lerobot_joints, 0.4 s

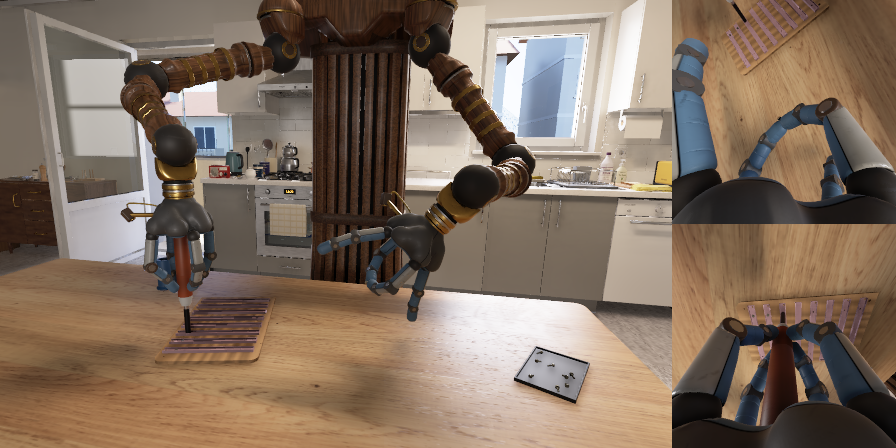R joints 42 74 -112 86 75 -67 -96, 692 -231 126, 0 1 -100, -83 56 1, 21, tips 0 -24 177, 20 -2 178, 3 17 177, -19 5 176. L joints 65 39 -89 90 79 -73 40, 630 147 132, 2 -68 -73, -93 -28 23, 0, tips 0 7 162, 126 0 172, 0 -8 162, -129 0 171. Torso joints 496. Base. Camera 1362 241 408, -96 -21 -20, -22 98 1
{"right_j1.pos": 42.4, "right_j2.pos": 74.0, "right_j3.pos": -112.1, "right_j4.pos": 86.3, "right_j5.pos": 74.7, "right_j6.pos": -67.4, "right_j7.pos": -96.1, "right_grip.pos": 11, "right_thumb_x.pos": 0.0, "right_thumb_y.pos": -24.1, "right_thumb_z.pos": 177.1, "right_index_x.pos": 20.2, "right_index_y.pos": -2.0, "right_index_z.pos": 178.0, "right_middle_x.pos": 2.9, "right_middle_y.pos": 16.8, "right_middle_z.pos": 177.3, "right_ring_x.pos": -19.3, "right_ring_y.pos": 4.7, "right_ring_z.pos": 176.1, "left_j1.pos": 65.5, "left_j2.pos": 39.1, "left_j3.pos": -89.2, "left_j4.pos": 90.2, "left_j5.pos": 78.6, "left_j6.pos": -73.2, "left_j7.pos": 40.1, "left_grip.pos": 0, "left_thumb_x.pos": 0.0, "left_thumb_y.pos": 6.9, "left_thumb_z.pos": 162.4, "left_index_x.pos": 125.9, "left_index_y.pos": 0.1, "left_index_z.pos": 171.5, "left_middle_x.pos": -0.2, "left_middle_y.pos": -7.9, "left_middle_z.pos": 162.4, "left_ring_x.pos": -128.9, "left_ring_y.pos": -0.1, "left_ring_z.pos": 171.0, "t1.pos": 495.7, "forward.pos": 0.0, "left.pos": 0.0, "turn_left.pos": 0.0}

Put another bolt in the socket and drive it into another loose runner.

{"right_j1.pos": 42.2, "right_j2.pos": 72.3, "right_j3.pos": -113.0, "right_j4.pos": 84.4, "right_j5.pos": 74.0, "right_j6.pos": -65.9, "right_j7.pos": -96.9, "right_grip.pos": 3, "right_thumb_x.pos": 0.0, "right_thumb_y.pos": 3.5, "right_thumb_z.pos": 160.4, "right_index_x.pos": -22.1, "right_index_y.pos": 0.5, "right_index_z.pos": 147.2, "right_middle_x.pos": -0.1, "right_middle_y.pos": -22.3, "right_middle_z.pos": 147.7, "right_ring_x.pos": 16.8, "right_ring_y.pos": -0.2, "right_ring_z.pos": 149.8, "left_j1.pos": 61.9, "left_j2.pos": 37.6, "left_j3.pos": -87.1, "left_j4.pos": 88.2, "left_j5.pos": 82.6, "left_j6.pos": -71.6, "left_j7.pos": 23.1, "left_grip.pos": 0, "left_thumb_x.pos": 0.0, "left_thumb_y.pos": 4.8, "left_thumb_z.pos": 160.8, "left_index_x.pos": 126.7, "left_index_y.pos": 0.1, "left_index_z.pos": 171.3, "left_middle_x.pos": -0.2, "left_middle_y.pos": -4.3, "left_middle_z.pos": 159.8, "left_ring_x.pos": -134.5, "left_ring_y.pos": -0.2, "left_ring_z.pos": 166.7, "t1.pos": 493.9, "forward.pos": -0.2, "left.pos": 0.1, "turn_left.pos": 0.0}
